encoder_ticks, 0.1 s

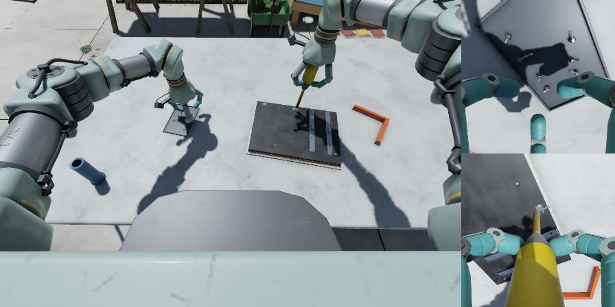R joints 96 25 -112 53 -102 94 -116, 647 -256 913, -1 0 -100, 39 -92 0, 28, tips 0 -25 132, 18 10 132, -17 11 132. L joints 79 22 -96 61 -118 83 90, 628 155 793, 7 -8 -99, 28 96 -6, 43, tips 0 30 133, 26 -15 133, -26 -15 133. Torso joints 349. Base. Head 0 59. Camera 97 -1 1368, 52 0 -86, 0 -100 0
3145,2334,775,2652,889,3116,728,28,0,-25,132,18,10,132,-17,11,132,2942,2298,957,2747,707,2991,3072,43,0,30,133,26,-15,133,-26,-15,133,349,0,0,2048,2048,2714

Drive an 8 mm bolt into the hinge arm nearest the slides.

3139,2327,776,2639,890,3114,724,13,1,-4,118,-8,-7,106,4,-2,114,2942,2298,957,2747,707,2991,3073,44,0,30,133,26,-15,133,-26,-15,133,349,0,0,2048,2048,2714
